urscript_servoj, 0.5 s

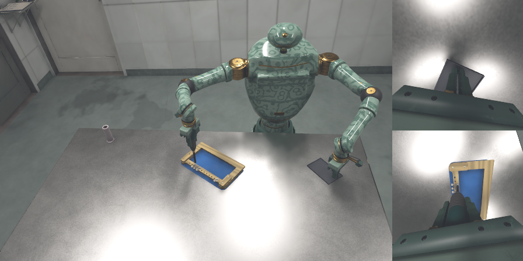R joints 94 67 -67 82 -144 132 85, 527 -479 198, 0 0 -100, -88 48 0, 35. L joints 101 32 -111 75 -108 80 -115, 597 224 15, 0 1 -100, 71 -70 0, 6. Torso joints 231. Base. Camera 1646 -253 1282, -74 -13 -66, -8 99 -11
servoj([1.6493, 1.1694, -1.1745, 1.4390, -2.5110, 2.3054, 1.4792]) # right
rq_move(173) # right
servoj([1.7602, 0.5515, -1.9400, 1.3030, -1.8934, 1.4036, -2.0061]) # left
rq_move(241) # left
set_torso([0.231])
set_base([0.000, 0.000, 0.0000])

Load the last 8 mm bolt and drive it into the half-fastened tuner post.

servoj([1.6526, 1.1699, -1.1752, 1.4402, -2.5121, 2.3090, 1.4779]) # right
rq_move(196) # right
servoj([1.7666, 0.5663, -1.9436, 1.3632, -1.9099, 1.4023, -1.9594]) # left
rq_move(247) # left
